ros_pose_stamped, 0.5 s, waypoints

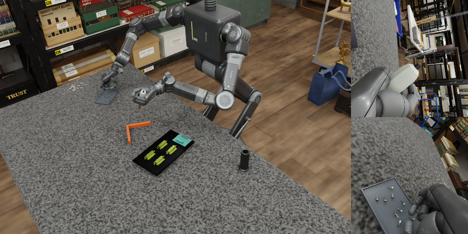R 512 -354 38, 2 0 -100, 88 -48 2, 2, tips 17 35 106, 18 60 108, 6 44 74, -10 40 66, -21 39 60. L 596 63 256, 81 -51 31, -59 -70 40, 0, tips 35 -64 102, 20 -39 66, 6 -38 66, -9 -34 62, -22 -32 59. Base. Camera 1222 1295 1155, -46 -64 -61, -78 62 -5
right_pose: {position: {x: 0.5120, y: -0.3536, z: 0.0380}, orientation: {x: 0.860, y: 0.511, z: 0.009, w: 0.007}}
right_gripper: {position: 0.0022}
right_thumb: {thumb_x: 0.0174, thumb_y: 0.0346, thumb_z: 0.1060}
right_index: {index_x: 0.0184, index_y: 0.0597, index_z: 0.1077}
right_middle: {middle_x: 0.0061, middle_y: 0.0438, middle_z: 0.0738}
right_ring: {ring_x: -0.0100, ring_y: 0.0400, ring_z: 0.0659}
right_little: {little_x: -0.0210, little_y: 0.0387, little_z: 0.0597}
left_pose: {position: {x: 0.5962, y: 0.0632, z: 0.2562}, orientation: {x: 0.587, y: -0.037, z: 0.711, w: 0.385}}
left_gripper: {position: 0.0000}
left_thumb: {thumb_x: 0.0347, thumb_y: -0.0641, thumb_z: 0.1022}
left_index: {index_x: 0.0201, index_y: -0.0388, index_z: 0.0661}
left_middle: {middle_x: 0.0056, middle_y: -0.0376, middle_z: 0.0663}
left_ring: {ring_x: -0.0093, ring_y: -0.0338, ring_z: 0.0619}
left_little: {little_x: -0.0224, little_y: -0.0322, little_z: 0.0590}
base: {forward: 0.0000, left: 0.0000, turn_left: 0.000}

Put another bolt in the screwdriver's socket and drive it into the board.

right_pose: {position: {x: 0.5060, y: -0.3515, z: 0.0360}, orientation: {x: 0.942, y: 0.335, z: 0.033, w: 0.006}}
right_index: {index_x: 0.0184, index_y: 0.0595, index_z: 0.1076}
right_middle: {middle_x: 0.0059, middle_y: 0.0438, middle_z: 0.0737}
right_ring: {ring_x: -0.0101, ring_y: 0.0399, ring_z: 0.0659}
right_little: {little_x: -0.0208, little_y: 0.0386, little_z: 0.0597}
left_pose: {position: {x: 0.5962, y: 0.0627, z: 0.2568}, orientation: {x: 0.589, y: -0.037, z: 0.710, w: 0.385}}
left_thumb: {thumb_x: 0.0343, thumb_y: -0.0649, thumb_z: 0.1020}
left_index: {index_x: 0.0209, index_y: -0.0476, index_z: 0.0589}
left_middle: {middle_x: 0.0054, middle_y: -0.0467, middle_z: 0.0575}
left_ring: {ring_x: -0.0104, ring_y: -0.0415, ring_z: 0.0541}
left_little: {little_x: -0.0225, little_y: -0.0412, little_z: 0.0471}
base: {forward: 0.0000, left: 0.0001, turn_left: 0.000}
